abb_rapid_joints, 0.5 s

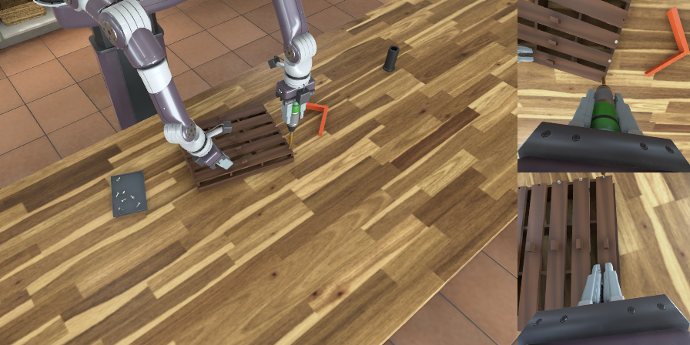R joints -16 101 -12 69 70 33 43, 497 53 65, 0 53 -85, 100 -1 0, 8. L joints 8 61 20 67 0 31 -9, 527 259 179, 0 0 -100, 1 100 0, 33. Torso joints 891. Base. Camera 1247 -292 1022, -54 33 -77, 51 86 1
T_ROB_R: MoveAbsJ [-15.9,100.8,-12.1,68.7,69.5,32.8,42.7], vmax, fine, tool0;
T_ROB_R: g_MoveTo 8.2;
T_ROB_L: MoveAbsJ [8.5,61.2,20.4,67.4,0.4,31.1,-9.2], vmax, fine, tool0;
T_ROB_L: g_MoveTo 33.2;
Set_torso [890.6];
Set_base [0.0,0.0,0.0];

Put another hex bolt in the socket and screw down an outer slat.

T_ROB_R: g_MoveTo 9.1;
T_ROB_L: MoveAbsJ [8.7,60.9,20.6,67.7,0.3,30.8,-9.3], vmax, fine, tool0;
T_ROB_L: g_MoveTo 1.4;
Set_base [-0.1,0.1,0.0];
